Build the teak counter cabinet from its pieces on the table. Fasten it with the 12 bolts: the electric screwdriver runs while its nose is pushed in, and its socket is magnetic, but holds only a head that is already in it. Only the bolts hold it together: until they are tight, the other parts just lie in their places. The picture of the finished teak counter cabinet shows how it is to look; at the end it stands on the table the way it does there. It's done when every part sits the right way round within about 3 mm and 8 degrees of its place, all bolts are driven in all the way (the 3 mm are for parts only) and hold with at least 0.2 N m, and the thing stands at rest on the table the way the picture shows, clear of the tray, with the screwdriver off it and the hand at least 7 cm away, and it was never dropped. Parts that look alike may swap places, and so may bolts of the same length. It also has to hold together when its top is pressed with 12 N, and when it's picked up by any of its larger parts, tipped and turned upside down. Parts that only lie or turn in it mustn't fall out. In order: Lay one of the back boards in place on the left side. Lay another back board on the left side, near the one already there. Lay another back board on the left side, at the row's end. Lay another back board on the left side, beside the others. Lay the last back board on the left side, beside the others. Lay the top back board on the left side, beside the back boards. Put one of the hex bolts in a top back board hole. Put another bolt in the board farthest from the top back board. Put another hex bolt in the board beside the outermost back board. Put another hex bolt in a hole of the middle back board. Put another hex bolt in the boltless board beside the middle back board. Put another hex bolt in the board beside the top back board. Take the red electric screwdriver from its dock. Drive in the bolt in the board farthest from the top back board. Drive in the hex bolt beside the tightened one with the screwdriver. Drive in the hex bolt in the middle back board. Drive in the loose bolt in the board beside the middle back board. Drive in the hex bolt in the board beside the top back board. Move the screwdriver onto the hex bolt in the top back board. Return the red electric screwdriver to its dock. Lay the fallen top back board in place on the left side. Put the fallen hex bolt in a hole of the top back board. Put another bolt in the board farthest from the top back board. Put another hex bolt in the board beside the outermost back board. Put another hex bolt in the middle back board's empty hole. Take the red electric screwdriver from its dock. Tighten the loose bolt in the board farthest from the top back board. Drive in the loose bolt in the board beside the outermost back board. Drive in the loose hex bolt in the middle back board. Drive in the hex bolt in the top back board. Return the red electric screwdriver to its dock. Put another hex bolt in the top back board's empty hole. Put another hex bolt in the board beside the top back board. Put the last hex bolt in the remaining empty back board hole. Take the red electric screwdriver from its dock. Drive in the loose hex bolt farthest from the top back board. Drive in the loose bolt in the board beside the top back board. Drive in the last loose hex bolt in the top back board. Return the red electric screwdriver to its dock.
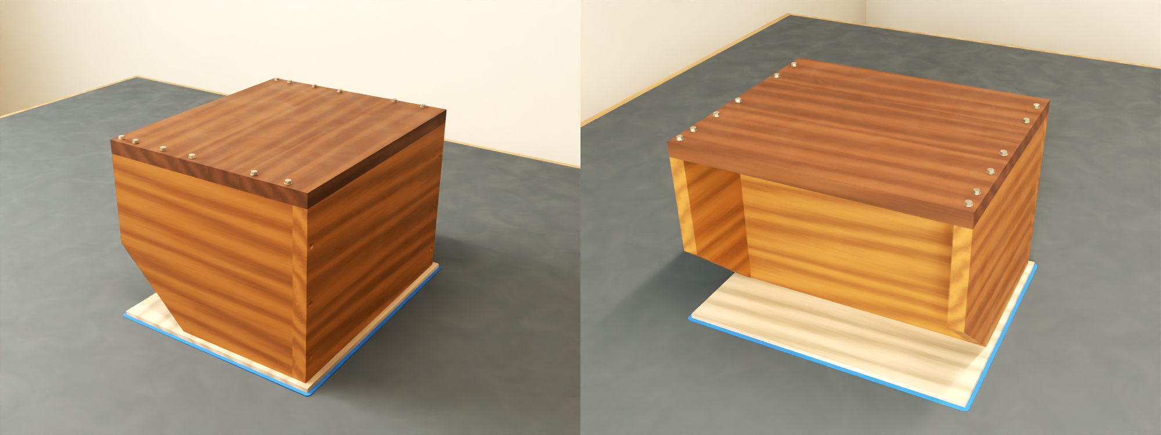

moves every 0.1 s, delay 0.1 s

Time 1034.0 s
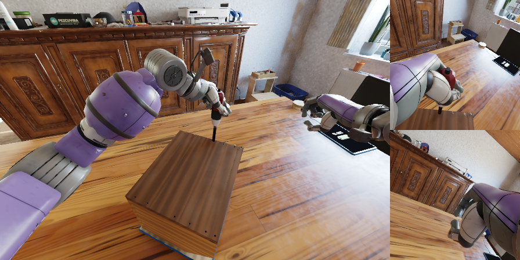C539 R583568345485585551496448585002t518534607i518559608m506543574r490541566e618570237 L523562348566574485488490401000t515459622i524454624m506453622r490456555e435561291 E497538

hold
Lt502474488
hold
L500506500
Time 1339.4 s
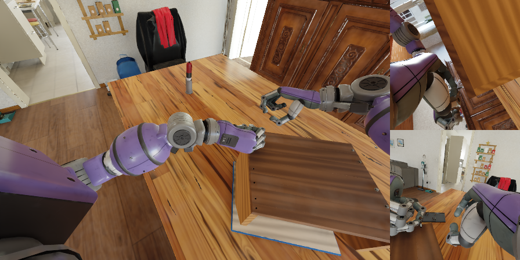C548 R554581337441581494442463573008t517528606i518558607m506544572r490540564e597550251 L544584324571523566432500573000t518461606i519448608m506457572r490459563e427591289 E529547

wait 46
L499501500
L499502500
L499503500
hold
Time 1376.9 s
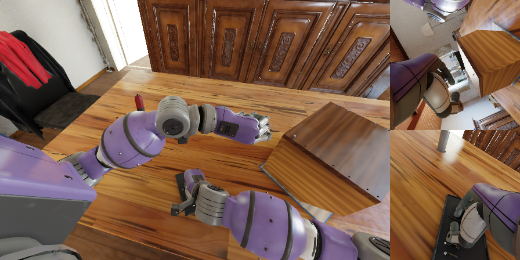C548 R493641304479598502487495599005t517530605i519556606m506544568r490541560e575584247 L541571321571523566432500573008t517470606i518436607m506457575r490460566e427589292 E529547

R500502500
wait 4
Ri500498500
hold
Rt500500501i500498500
Rt500501501i500498500
hold
Ri500498500
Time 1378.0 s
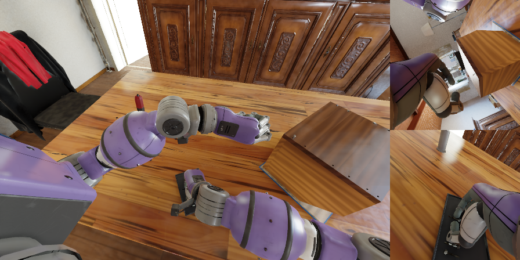C548 R493641304479598502487495599003t517531605i519554607m506544567r490541560e575584247 L541571321571523566432500573008t517470606i518436607m506457575r490460566e427589292 E529547

Rt500501501
Ri500498500
Rt500501501
Rt500501501i500498500
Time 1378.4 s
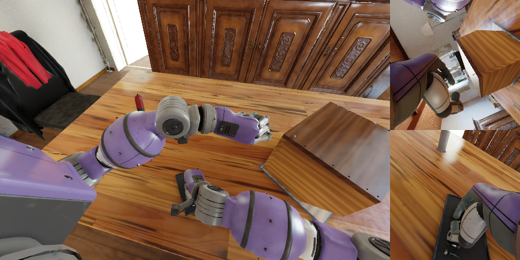C548 R493641304479598502487495599001t517532605i519553607m506543567r490541560e575584247 L541571321571523566432500573008t517470606i518436607m506457575r490460566e427589292 E529547

Rt500501500
Rt500501500i500498499
Rt500502500i500498499
hold
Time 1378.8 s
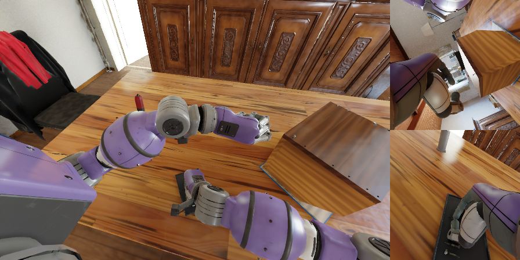C548 R493641304479598502487495599000t518534605i519551607m506543567r490541560e575584247 L541571321571523566432500573008t517470606i518436607m506457575r490460566e427589292 E529547

Ri500498500
Rt500501501
hold
Rt500502500i500498499
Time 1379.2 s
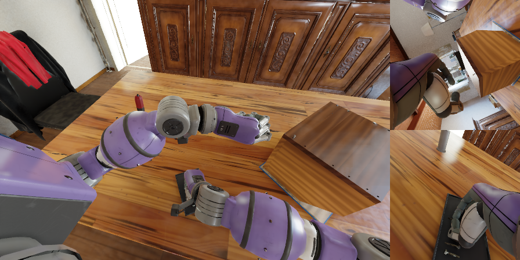C548 R493641304479598502487495599000t518536605i520550607m506543567r490541560e575584247 L541571321571523566432500573008t517470606i518436607m506457575r490460566e427589292 E529547

Ri500497499
hold
hold
R501500500t500501500i500498499
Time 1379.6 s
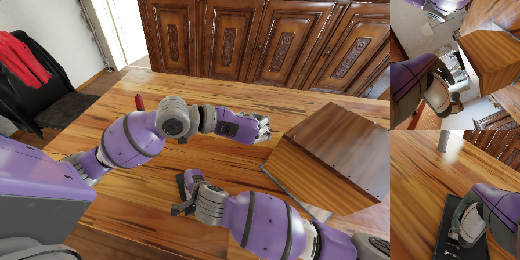C548 R493641304479598502487495599000t518536605i520549607m506543567r490541560e575584247 L541571321571523566432500573008t517470606i518436607m506457575r490460566e427589292 E529547

R501498500m500500501
R501493500m500500502r500500501
R500488500t500501500i500499499e504493505
R500484500
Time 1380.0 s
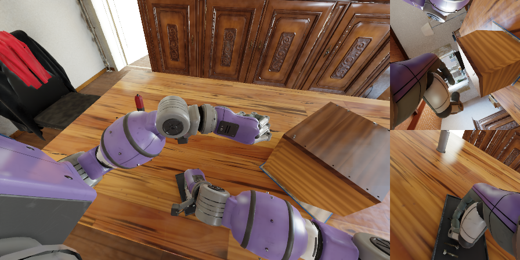C548 R493639304479598502487495599000t518536605i520549607m506543567r490541560e575584247 L541571321571523566432500573008t517470606i518436607m506457575r490460566e427589292 E529547

R500482500m500500502r500500501
R500483500
R500487500r500500501
R500492500
